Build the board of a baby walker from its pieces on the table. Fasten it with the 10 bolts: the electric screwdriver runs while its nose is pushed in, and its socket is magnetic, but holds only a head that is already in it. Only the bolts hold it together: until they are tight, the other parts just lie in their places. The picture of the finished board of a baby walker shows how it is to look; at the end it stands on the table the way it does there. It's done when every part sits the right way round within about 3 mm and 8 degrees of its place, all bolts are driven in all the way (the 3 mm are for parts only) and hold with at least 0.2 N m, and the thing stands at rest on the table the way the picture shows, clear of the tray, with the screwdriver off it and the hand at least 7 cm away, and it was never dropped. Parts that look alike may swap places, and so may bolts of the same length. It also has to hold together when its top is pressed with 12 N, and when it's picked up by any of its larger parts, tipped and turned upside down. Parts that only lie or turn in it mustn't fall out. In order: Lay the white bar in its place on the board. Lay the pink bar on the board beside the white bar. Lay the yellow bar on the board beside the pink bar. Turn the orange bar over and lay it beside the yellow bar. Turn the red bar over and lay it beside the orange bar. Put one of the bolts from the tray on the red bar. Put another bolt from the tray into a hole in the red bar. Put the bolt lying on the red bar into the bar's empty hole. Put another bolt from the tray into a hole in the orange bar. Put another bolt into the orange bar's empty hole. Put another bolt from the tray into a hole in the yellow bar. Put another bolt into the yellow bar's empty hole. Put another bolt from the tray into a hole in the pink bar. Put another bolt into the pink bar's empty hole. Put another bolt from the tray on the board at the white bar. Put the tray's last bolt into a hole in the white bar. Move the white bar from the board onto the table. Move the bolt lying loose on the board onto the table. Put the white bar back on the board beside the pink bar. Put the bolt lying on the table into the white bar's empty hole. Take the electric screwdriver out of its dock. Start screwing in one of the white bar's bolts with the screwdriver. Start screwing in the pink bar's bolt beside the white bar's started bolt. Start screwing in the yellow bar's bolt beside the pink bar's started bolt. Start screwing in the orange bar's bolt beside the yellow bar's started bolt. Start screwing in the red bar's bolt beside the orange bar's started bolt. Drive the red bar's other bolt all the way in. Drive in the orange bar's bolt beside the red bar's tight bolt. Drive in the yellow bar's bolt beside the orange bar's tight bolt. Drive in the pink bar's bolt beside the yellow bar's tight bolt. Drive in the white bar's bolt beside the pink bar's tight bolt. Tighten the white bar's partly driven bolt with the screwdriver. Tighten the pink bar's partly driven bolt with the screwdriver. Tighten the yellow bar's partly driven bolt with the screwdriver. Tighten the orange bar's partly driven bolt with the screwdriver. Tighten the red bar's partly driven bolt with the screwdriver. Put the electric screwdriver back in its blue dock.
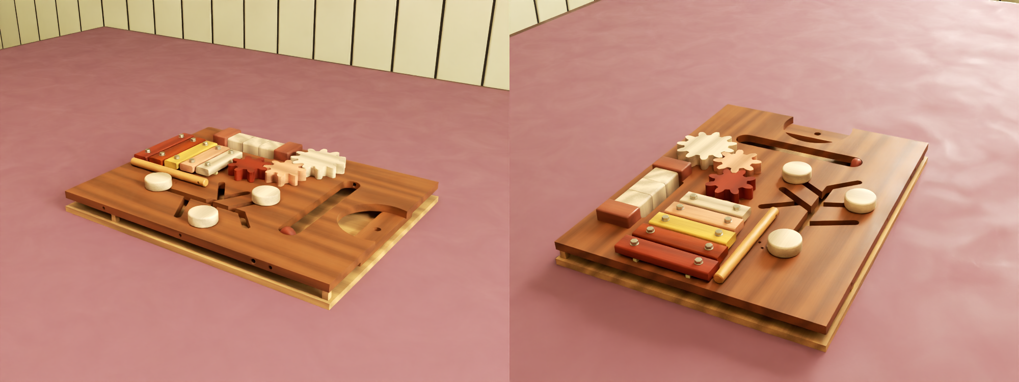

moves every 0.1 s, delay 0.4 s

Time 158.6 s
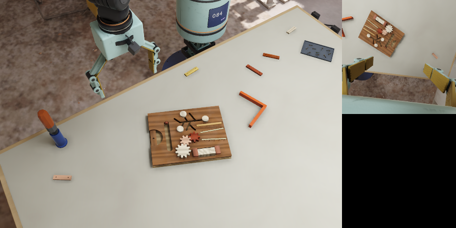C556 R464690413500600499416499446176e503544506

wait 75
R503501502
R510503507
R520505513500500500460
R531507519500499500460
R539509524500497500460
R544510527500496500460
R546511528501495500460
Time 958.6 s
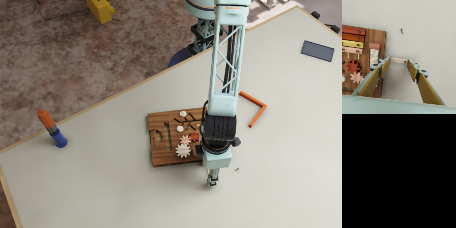C556 R534768368500600500513500401068e540599449

R500500500500500500490
R500500500500500500490
hold
hold
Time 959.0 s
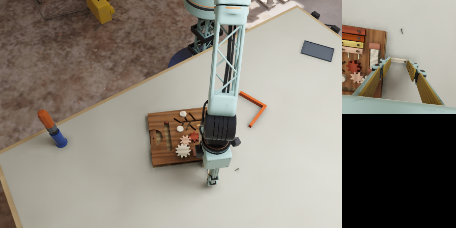C556 R534768368500600500513500401061e540599449

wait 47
R500499500
R500496500
R500491500
R500486500
R500482501
R500477502
R498475506
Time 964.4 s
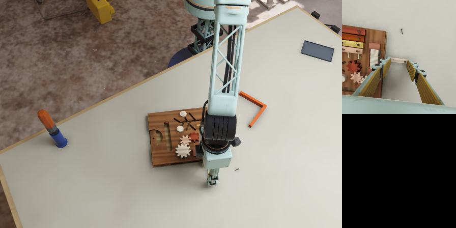C556 R534767368500600500513499401061e540598450

R496481517
R495491527
R495497531
R495498532
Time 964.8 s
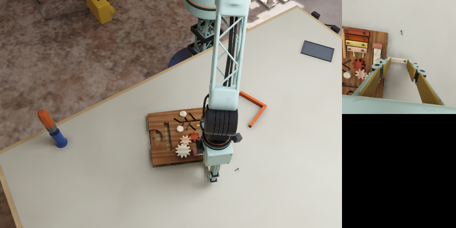C556 R534760369500600499513499401061e541592451

R495500532
R495500533
R495500533
R496500532
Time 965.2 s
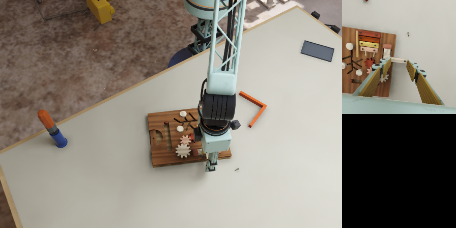C556 R532755378500600498513498401061e539581455

R496500531
R497502528
R497502524
R497504520
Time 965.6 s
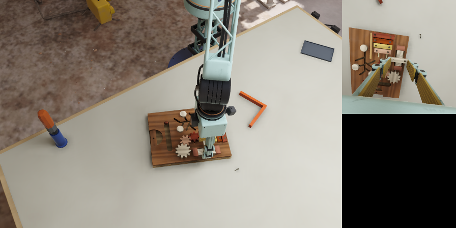C556 R530755391500600498513498401061e537573458

R498507515
R499509509
R500508504
R500506501
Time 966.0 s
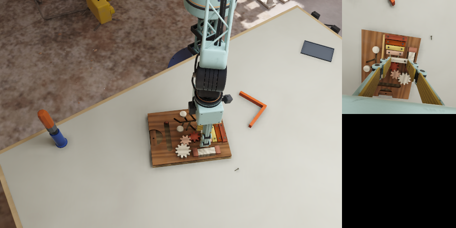C556 R529755403500600498513498401061e536568460

hold
hold
hold
hold
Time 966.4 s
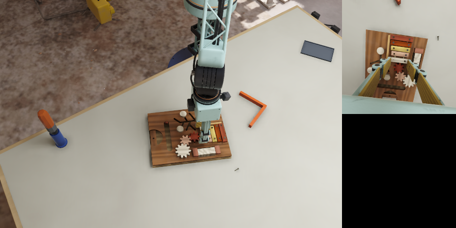C556 R528758407500600499513499401061e535569460

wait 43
R501500500
R501501500
hold
R500502500
R500502500
